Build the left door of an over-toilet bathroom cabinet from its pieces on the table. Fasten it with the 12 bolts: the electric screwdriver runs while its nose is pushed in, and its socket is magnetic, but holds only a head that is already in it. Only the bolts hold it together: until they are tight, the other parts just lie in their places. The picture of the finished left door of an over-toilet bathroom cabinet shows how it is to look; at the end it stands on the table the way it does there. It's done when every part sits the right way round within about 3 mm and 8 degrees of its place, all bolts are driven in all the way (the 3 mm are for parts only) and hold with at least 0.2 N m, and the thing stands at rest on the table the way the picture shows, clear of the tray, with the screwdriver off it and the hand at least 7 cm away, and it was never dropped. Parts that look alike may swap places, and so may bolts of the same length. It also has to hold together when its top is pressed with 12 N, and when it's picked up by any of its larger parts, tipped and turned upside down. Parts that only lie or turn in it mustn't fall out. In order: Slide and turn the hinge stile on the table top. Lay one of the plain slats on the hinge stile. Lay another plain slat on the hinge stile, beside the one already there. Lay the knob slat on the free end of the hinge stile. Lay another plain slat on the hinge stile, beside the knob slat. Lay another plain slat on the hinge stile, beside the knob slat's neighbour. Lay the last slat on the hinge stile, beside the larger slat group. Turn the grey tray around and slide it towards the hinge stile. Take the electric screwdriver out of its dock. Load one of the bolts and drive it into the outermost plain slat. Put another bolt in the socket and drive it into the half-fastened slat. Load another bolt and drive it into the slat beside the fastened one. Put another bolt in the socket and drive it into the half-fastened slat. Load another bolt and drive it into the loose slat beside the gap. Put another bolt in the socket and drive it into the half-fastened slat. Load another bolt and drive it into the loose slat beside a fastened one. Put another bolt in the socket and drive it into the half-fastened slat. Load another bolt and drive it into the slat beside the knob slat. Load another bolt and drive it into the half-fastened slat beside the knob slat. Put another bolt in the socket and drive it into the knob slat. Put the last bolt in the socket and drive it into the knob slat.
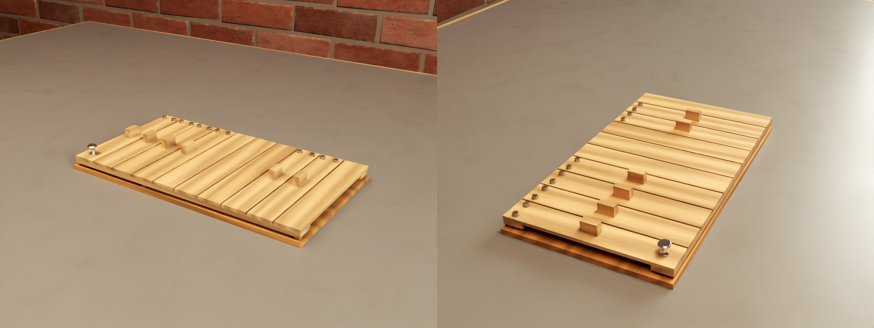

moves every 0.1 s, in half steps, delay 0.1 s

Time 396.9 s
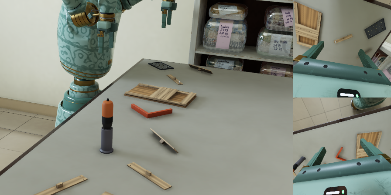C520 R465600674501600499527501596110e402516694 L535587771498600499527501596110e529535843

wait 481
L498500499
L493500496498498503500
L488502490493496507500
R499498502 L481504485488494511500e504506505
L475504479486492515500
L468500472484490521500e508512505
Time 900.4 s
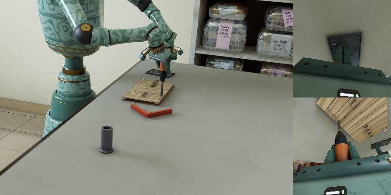C520 R534626689534588533430500571037e444580658 L542660795502600499426501433002e506566847

R497508501 L495452485496498499500
R498508499 L491448470491498499500
R500508500 L478460438481498497500
L465480410472496496500
R499508502 L461492396467494495500
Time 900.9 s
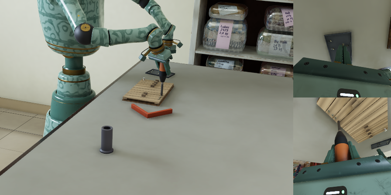C520 R533627689534588533430500571037e444580658 L539650788504600492427497432002e506563850

R497510501 L463494392466494494500
L462496397464494493500
L465494400465494491500
L463494399465494491500
R500510500 L464496398465494491500
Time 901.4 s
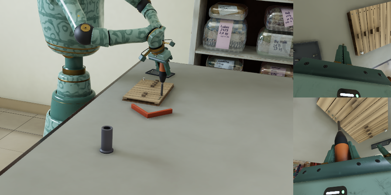C520 R533627689534588533430501571037e444580658 L528648757511591460430478432002e503572844

L467498400465496491500
L471500409468496494500
R497510501 L478516438476496496500
L487530465485496497500
L495534485
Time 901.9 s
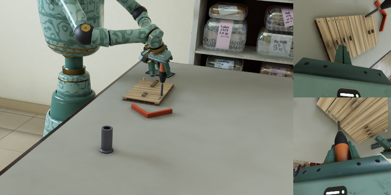C520 R533627689534588533430501571037e444580658 L521649736517577438432464436002e497583837

L500526493
L502520497
R500510500 L502514497
L502514497
R500512500
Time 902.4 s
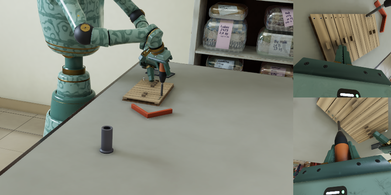C520 R533627689534588533430501571037e444580658 L520653734518575437432463437002e495584835

R500512500 L502514497502500501500
hold
R500512500
hold
R500512500
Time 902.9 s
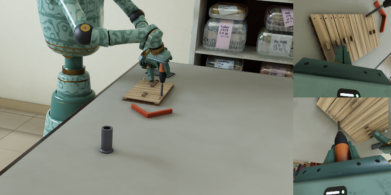C520 R533628689534588532430501571037e444580658 L520653734519575437432464437002e495585835

hold
hold
R500512500
R500514500
hold
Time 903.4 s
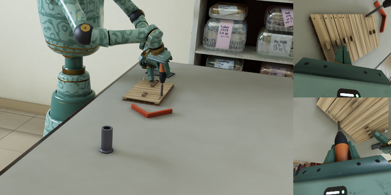C520 R533628689534588532430501571037e444580658 L520653734519575437432464437002e495585835

hold
hold
hold
hold
hold
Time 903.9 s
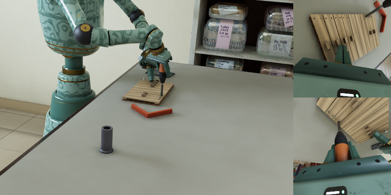C520 R533628689534588532430501571037e444580658 L520653734519575437432464437002e495585835

hold
hold
hold
hold
hold
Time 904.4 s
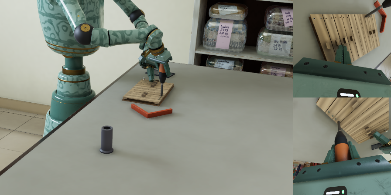C520 R533628689534588532430501571037e444580658 L520653734519575437432464437002e495585835

hold
hold
hold
hold
hold
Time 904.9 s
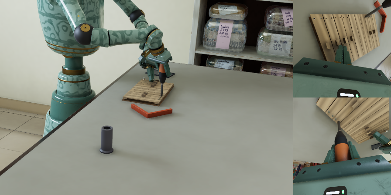C520 R533628689534588532430501571037e444580659 L520653734519575437432464437002e495585835

R500512500
hold
hold
R500514500
hold
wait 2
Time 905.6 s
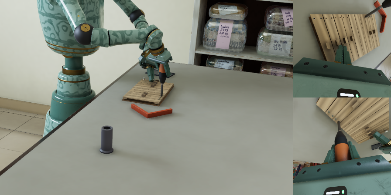C520 R533628689534588532430501571037e444580659 L520653734519575437432464437002e495585835

Re498498496
R500510500
R500504500
R502498501
R500494500
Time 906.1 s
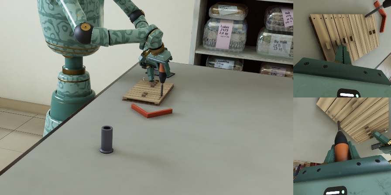C520 R533628689534588532430501571037e444579658 L520653734519575437432464437002e495585835

R500492500
R502488501
R502486501
R500492500
hold
